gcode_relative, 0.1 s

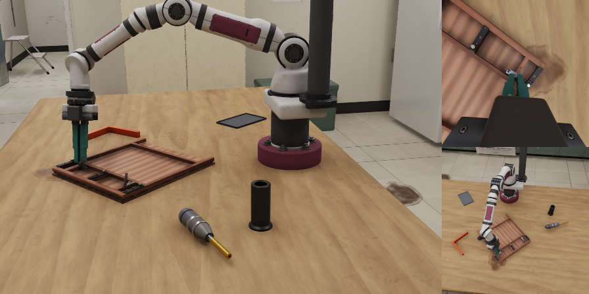R 549 -17 797, 7 22 -97, 95 -31 0, 5. Camera 360 1285 1254, -13 -94 -33, -99 14 -2

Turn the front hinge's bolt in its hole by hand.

G91 G1 X0.0 Y0.0 Z0.0 A0.0 B0.0 C0.0 S6.9
